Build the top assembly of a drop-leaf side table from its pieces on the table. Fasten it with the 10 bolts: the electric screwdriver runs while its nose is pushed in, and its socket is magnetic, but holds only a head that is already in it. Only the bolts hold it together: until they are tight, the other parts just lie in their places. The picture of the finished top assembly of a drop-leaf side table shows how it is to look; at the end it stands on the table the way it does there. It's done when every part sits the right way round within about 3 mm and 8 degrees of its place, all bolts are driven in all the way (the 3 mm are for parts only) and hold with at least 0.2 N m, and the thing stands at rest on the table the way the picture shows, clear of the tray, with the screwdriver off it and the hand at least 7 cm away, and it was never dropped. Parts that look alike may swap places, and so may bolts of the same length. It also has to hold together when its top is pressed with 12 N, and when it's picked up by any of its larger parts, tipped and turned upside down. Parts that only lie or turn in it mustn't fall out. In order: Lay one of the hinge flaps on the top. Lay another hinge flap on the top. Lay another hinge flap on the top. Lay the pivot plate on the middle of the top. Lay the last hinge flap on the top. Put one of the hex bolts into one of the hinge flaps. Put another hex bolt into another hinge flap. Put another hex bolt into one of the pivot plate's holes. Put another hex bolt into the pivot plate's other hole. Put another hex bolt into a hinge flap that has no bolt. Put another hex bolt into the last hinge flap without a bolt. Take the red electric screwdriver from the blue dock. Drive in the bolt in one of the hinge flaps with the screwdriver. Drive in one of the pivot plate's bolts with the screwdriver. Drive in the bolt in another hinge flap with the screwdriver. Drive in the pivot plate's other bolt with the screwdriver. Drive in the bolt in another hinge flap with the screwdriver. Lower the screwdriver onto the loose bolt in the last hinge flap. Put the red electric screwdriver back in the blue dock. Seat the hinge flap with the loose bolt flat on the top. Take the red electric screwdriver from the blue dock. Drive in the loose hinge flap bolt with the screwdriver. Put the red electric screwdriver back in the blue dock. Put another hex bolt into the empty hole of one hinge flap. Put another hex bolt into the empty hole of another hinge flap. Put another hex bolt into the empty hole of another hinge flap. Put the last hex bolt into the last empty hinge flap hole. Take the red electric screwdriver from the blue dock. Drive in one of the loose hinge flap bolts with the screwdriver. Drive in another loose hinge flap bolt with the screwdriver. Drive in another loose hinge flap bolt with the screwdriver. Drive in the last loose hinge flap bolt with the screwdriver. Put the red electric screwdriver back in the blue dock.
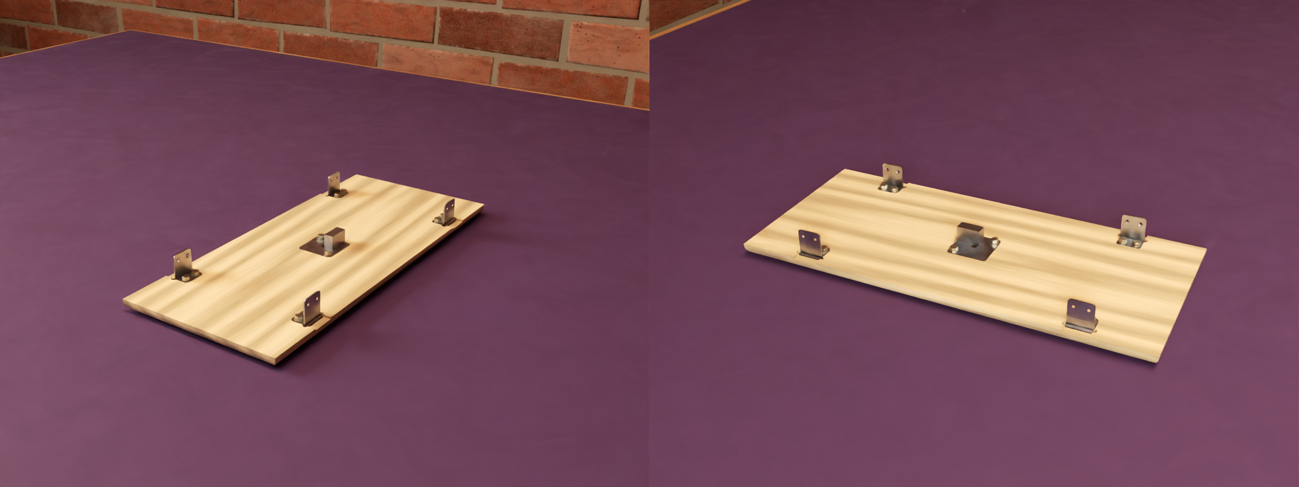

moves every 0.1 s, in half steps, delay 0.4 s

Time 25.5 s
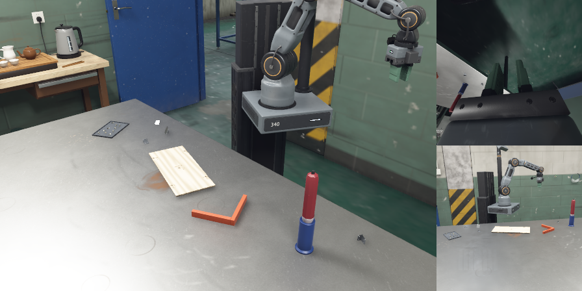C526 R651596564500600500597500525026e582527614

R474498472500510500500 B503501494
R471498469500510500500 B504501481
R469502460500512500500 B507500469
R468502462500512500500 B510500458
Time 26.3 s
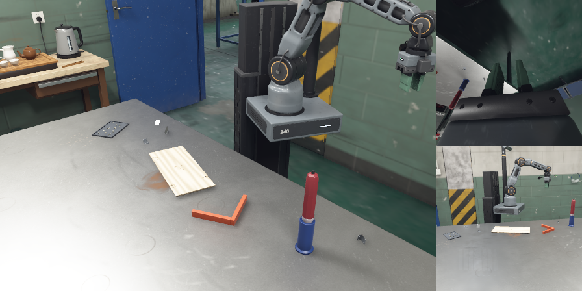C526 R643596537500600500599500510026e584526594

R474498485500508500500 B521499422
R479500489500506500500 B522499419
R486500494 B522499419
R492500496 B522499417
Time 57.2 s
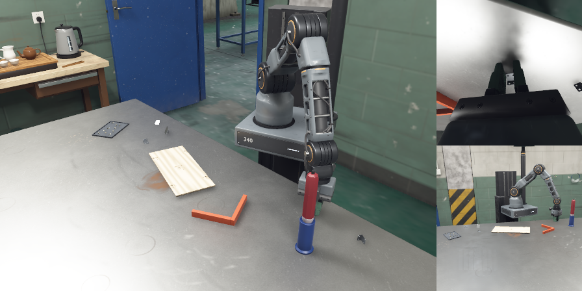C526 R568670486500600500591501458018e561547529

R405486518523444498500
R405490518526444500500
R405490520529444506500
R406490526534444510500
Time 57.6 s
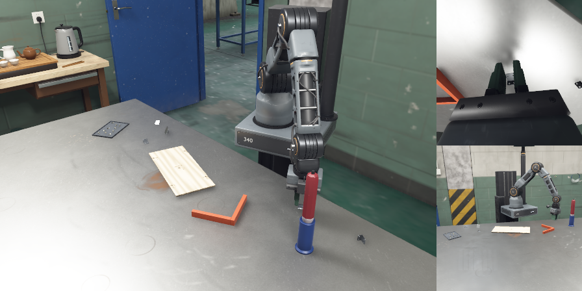C526 R557663488502600509598500479018e553544532

R409490531534446512500
R414492535534448518500
R423494537535448524500
R429494540537450528500
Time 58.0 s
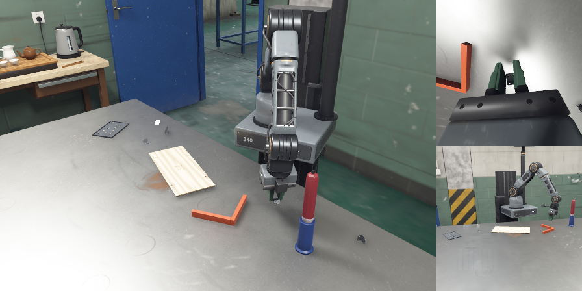C526 R534660493492595529597500526018e543546530

R432492545536452532500
R435490547535454536500
R439488543531456541500
R443490538528456544500
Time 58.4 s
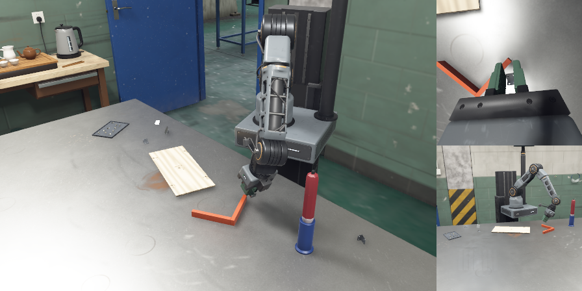C526 R516658500466583545580500560018e541549528

R444490542526456544500
R446492544521458546500
R446492544517456548500
R456504534513462541500
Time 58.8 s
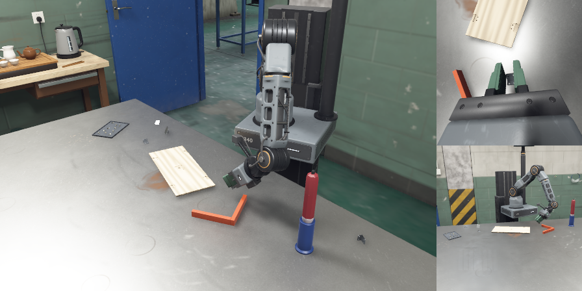C526 R502655510432557546556500583018e542552525

R472522521506472531500
R485528511503484518500
R495522503
R498512499
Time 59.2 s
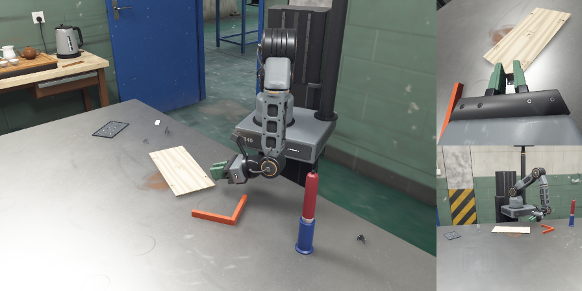C526 R492654518409528530531499595018e540557522

hold
hold
hold
hold
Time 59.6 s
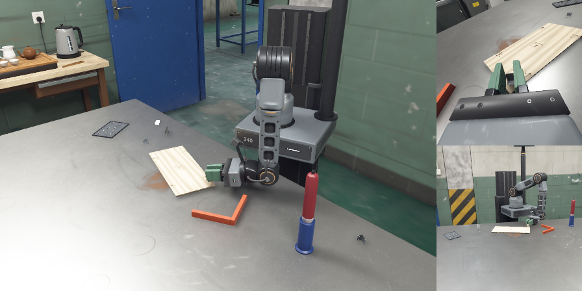C526 R488658521402513518518500598018e538568516

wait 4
R499502502
R499504502
R500506500
R502508501
R502510501
R500510500
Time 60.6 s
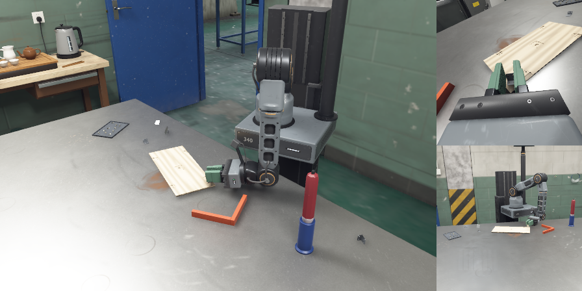C526 R488659521403513518518500598018e537568516

R500508500
R500500500
hold
R500498500
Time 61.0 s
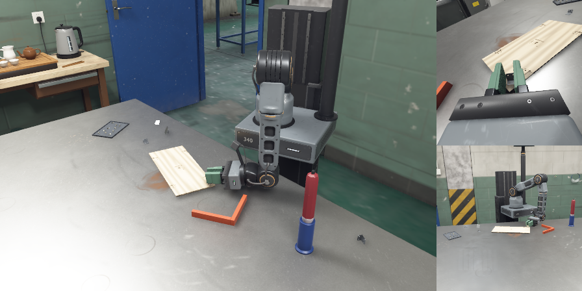C526 R488661521402513518518500598018e537570515

hold
hold
hold
hold
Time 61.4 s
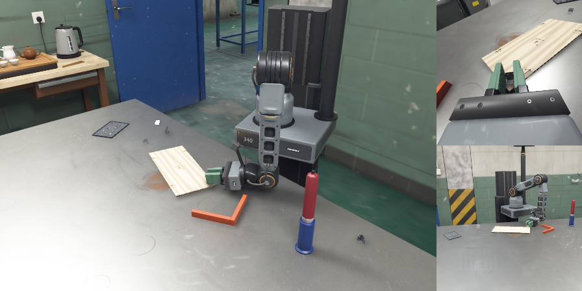C526 R488661521403513518518500598018e537570516

hold
hold
hold
R500500500500500500511
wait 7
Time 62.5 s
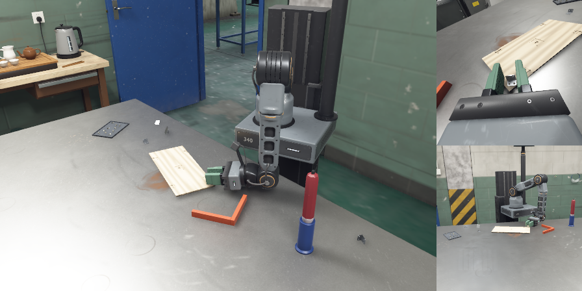C526 R488661521403513518518500598029e537570516

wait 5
R500494500
R500486500
R502482501496508492500
R500482503492522481500
R499486502487534471500
R502494501482542465500
R503498500478544464500
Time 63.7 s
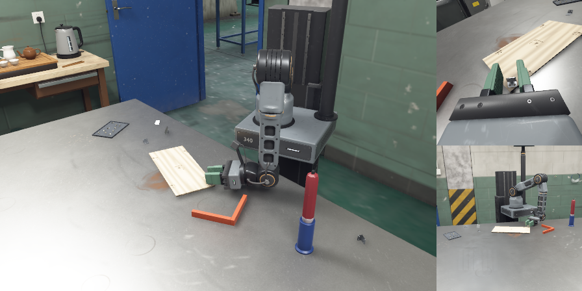C526 R488659521403514518519500598029e538567517

R504500498474546463500
R504502498471546466500
R505502497469546469497
R504502495466544472500
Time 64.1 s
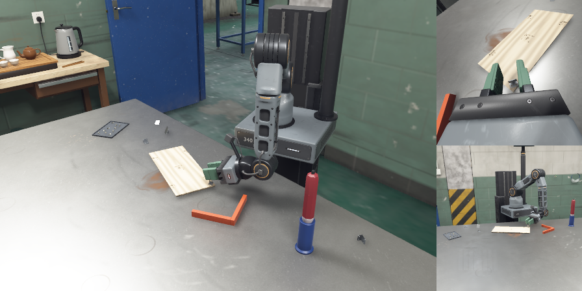C526 R488657522413533537540502592029e536558522

R504502493464544475500
R502500491460544480500
R503500490460544483497
R502500491459542487500
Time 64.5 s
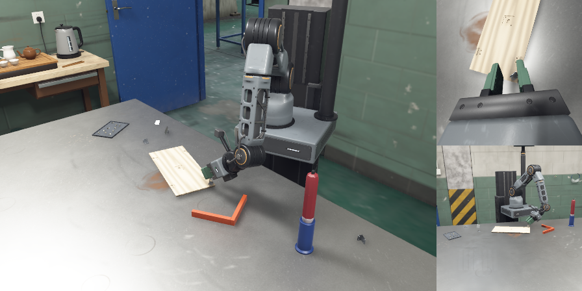C526 R489657521445565552573507568029e529548532

R500500490456542490497
R500500490457542493500
R500500487457542496497
R499498486457540501500
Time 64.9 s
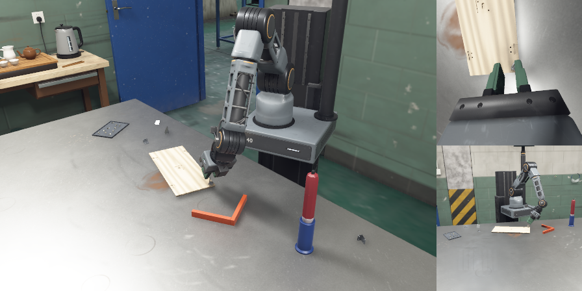C526 R490657519472586543592510539023e524542539

R498496490463534504500
R498498493472526506500
R499498494482518503500
R500498497490510502500
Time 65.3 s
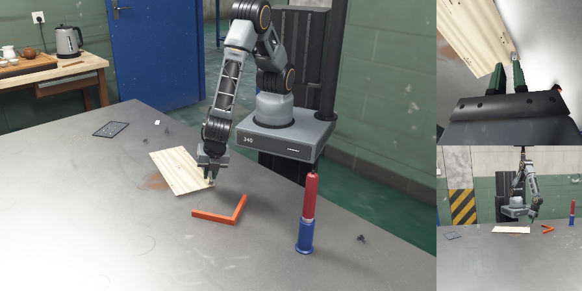C526 R490658517486597519599514504017e523538547

R500500500496504502503
hold
hold
hold
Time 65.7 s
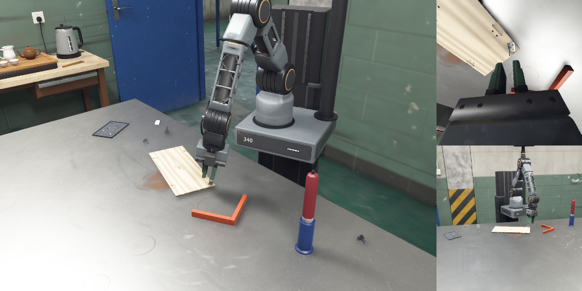C526 R490657515485599504598516485017e523536550

R500500500501500498497
hold
hold
hold
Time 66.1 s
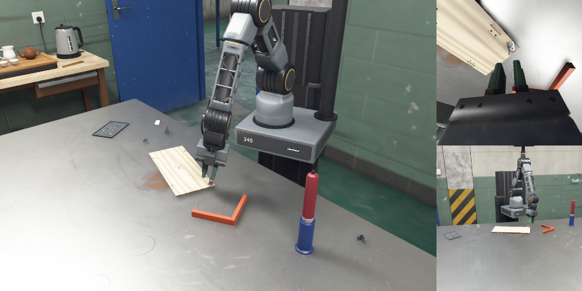C526 R490657515484599503597516482020e523535550

R500500500500500500497
hold
hold
hold
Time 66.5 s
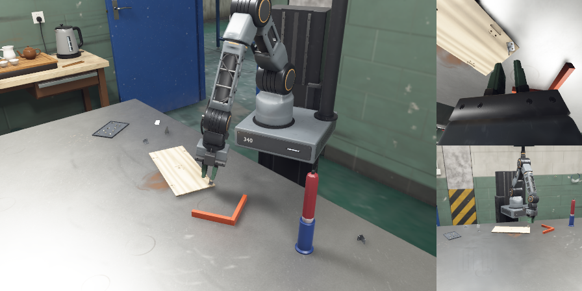C526 R490657515485599503597516483018e523536550

hold
hold
R500500500500500500503
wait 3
R500500500500498500503
R500500500500500500497
hold
hold
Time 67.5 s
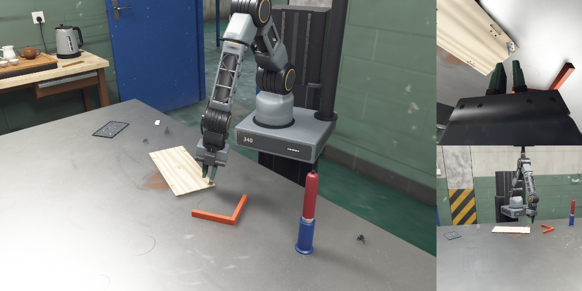C526 R490657515485599503597516483018e523536550

hold
hold
hold
hold
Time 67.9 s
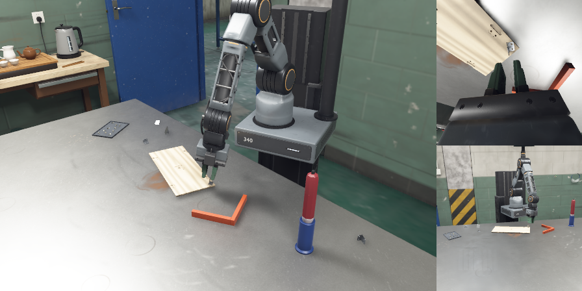C526 R490657515485599503597516482015e523536550

hold
R500498500500498500503
hold
R500500500
R500500500500502500497
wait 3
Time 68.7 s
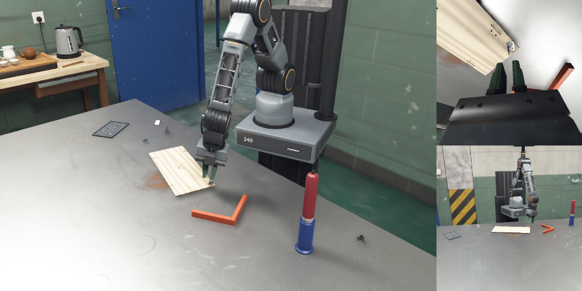C526 R490657515485599503597516483018e523535550

hold
hold
hold
hold
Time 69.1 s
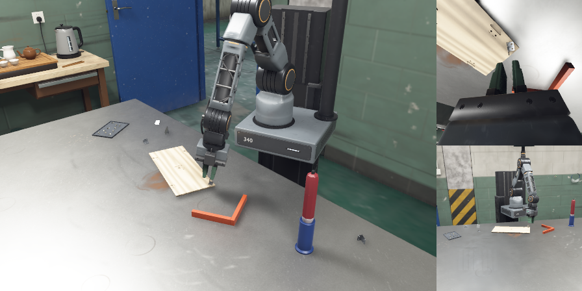C526 R490657515485599503597516483015e523535550

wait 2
R499502502
R498510506
R498518512500502500500
R500526516500504500500
R502530517
R501526511
R499520504
R499512502
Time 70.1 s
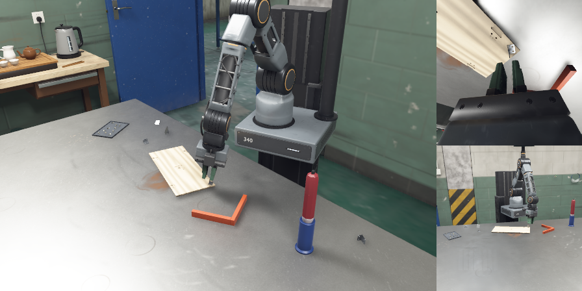C526 R489659517485599504597516482015e522536549

R499508502
hold
hold
R500498500500500500486
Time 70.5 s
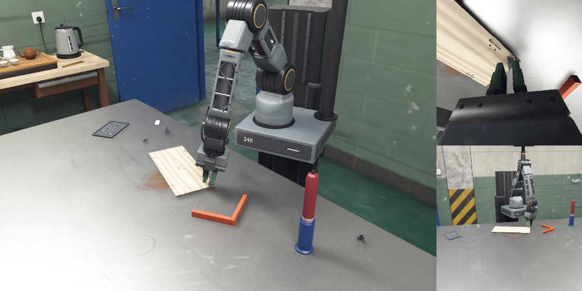C526 R490664519485599504597516481015e520539547

hold
R500500500
hold
hold
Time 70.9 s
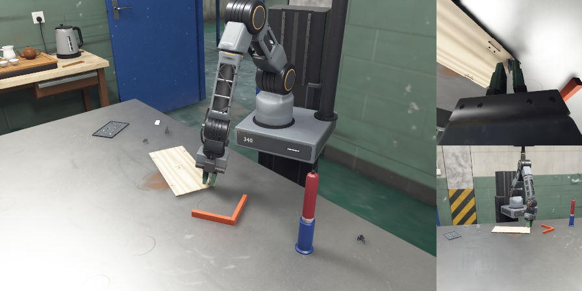C526 R489665519485599504597516481015e519540547

hold
hold
hold
hold
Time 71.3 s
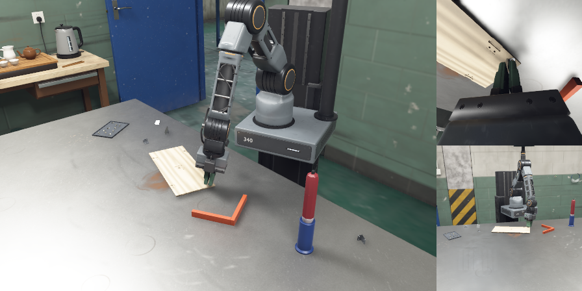C526 R489665519485599504597515481000e519540547

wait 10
R501496498
R501490498
R491482495502492501500
R467480486504474501500
R447482480506458502500
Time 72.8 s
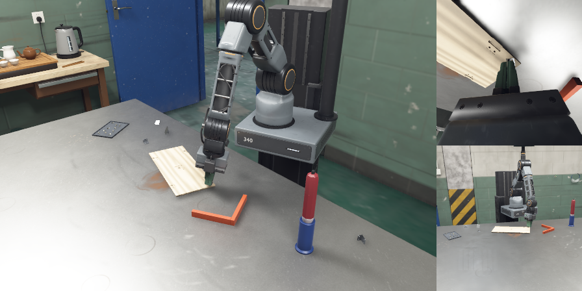C526 R489665519485599504597515481000e519539547

R432486475509446502500
R428488477509444505500
R433492478508448506500
R444492483506456505500
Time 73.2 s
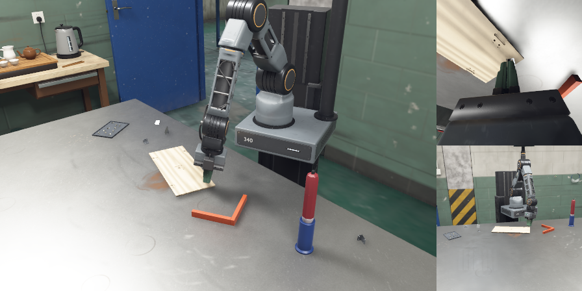C526 R487662518484599504598516489000e520539548

R465494486505470504500
R479496491503484503500
hold
hold
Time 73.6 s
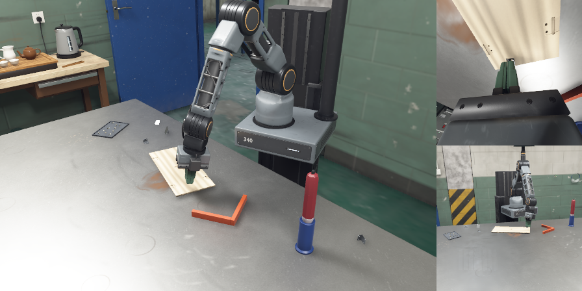C526 R470660512480598502593518533000e514542548

R500500500499500502500
hold
hold
hold
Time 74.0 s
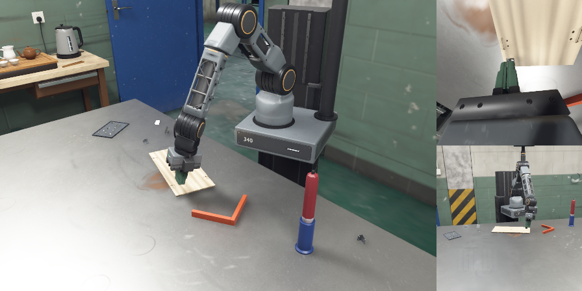C526 R467659510479598502588519543000e513543547

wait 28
R499500502
R496502505
R490504510
R479508516501500498500
R471512523
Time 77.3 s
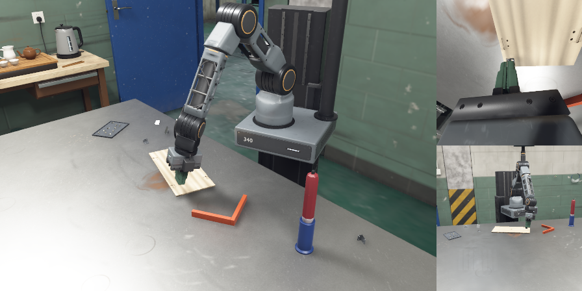C526 R466659510478598502588519543000e513543547

R475520521
R484524516502500501500
R492522509
R497514503
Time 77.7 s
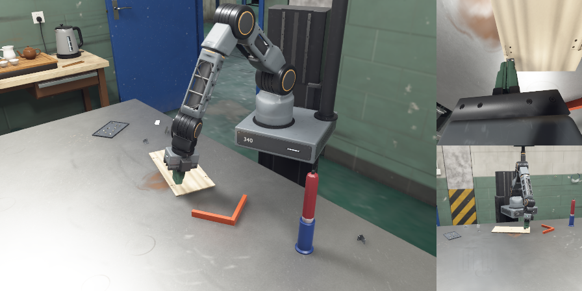C526 R463660513479598502588518543000e511543548

R500508500
hold
hold
R500500500
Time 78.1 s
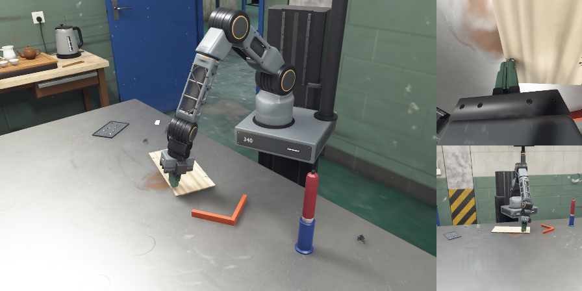C526 R460665516478598503588518543000e507546548

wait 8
R500502500
hold
R502504501
R502506501
R504506501
R507506501
R508506499
R507508498
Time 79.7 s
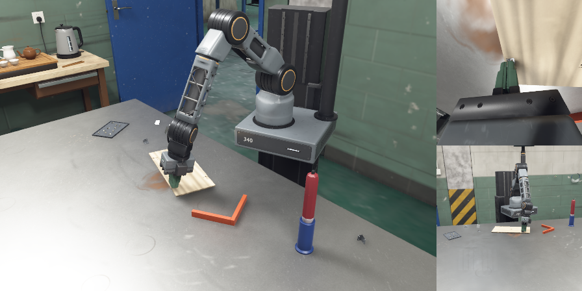C526 R460666516478598503588519543000e507547547

R505508494
R505508494500500497500
R505508494498500490500
R503508497497500485500
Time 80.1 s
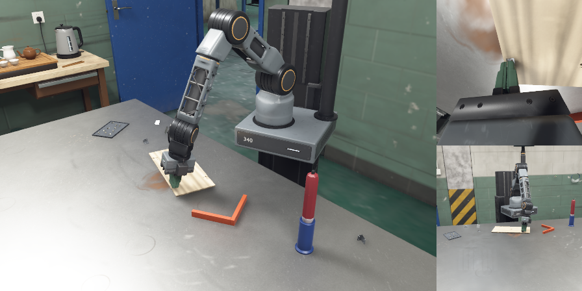C526 R461666516478597503588519543000e507547547

R501508498497500482500
R501508498497500482500
R501508498496500483500
R504508498496500486500
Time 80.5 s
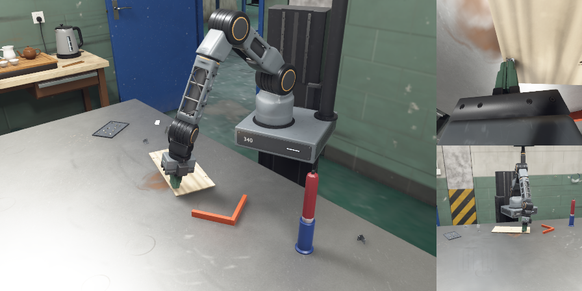C526 R461666515482598502589516543000e506547547

R506508499499500492500
R506508499501500496514
R507508498500500497511
hold
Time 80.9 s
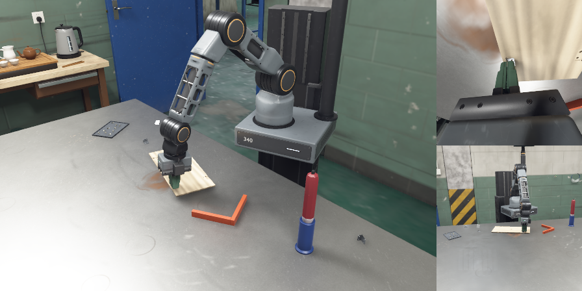C526 R461666515493600500590507543000e504549548

hold
R500500500500500500500
hold
hold
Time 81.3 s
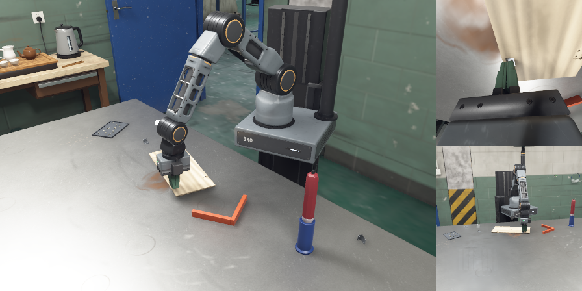C526 R462667515497600500590503543008e503550548

hold
hold
hold
hold
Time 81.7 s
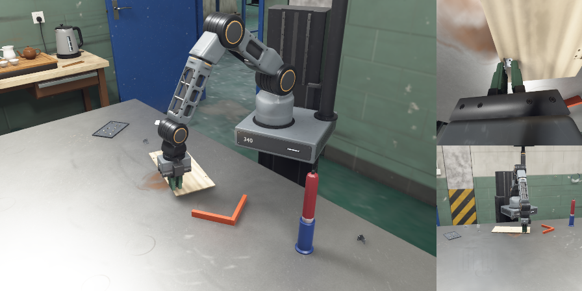C526 R462667515497600500590503543011e503550548

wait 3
R500496503
R500490503
R500480500500500497500
R501472498501500496500
R502466494501500496500
R503466490501500496500
R506474487
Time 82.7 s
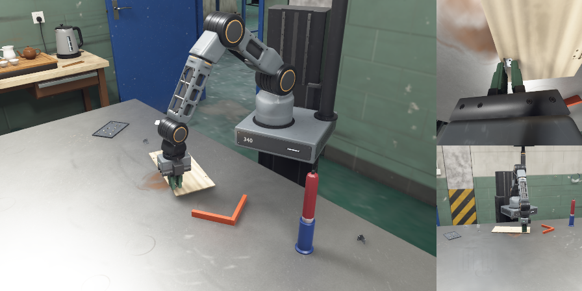C526 R462666515497600500590503543011e504548549

R506486487
R505496491
hold
R500500500
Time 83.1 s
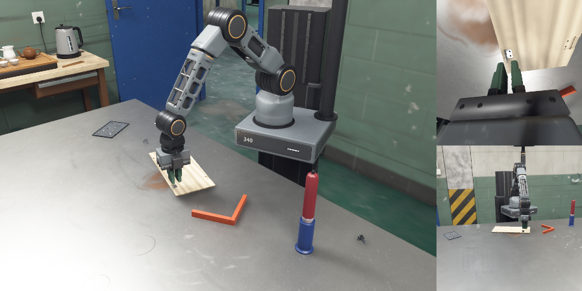C526 R463659513500600500590500543011e506545550

hold
hold
hold
hold
